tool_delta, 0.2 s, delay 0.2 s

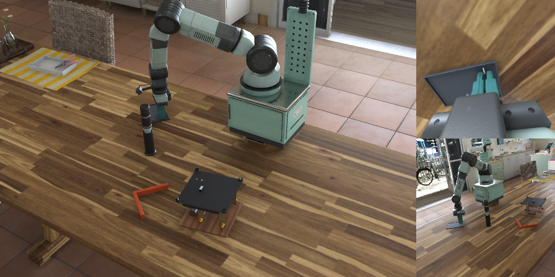R -256 1248 1945, -4 100 -1, 28 0 -96, 7. Camera 1263, -2 58 82, 100 4 0

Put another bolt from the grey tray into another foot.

R500499495500500500494
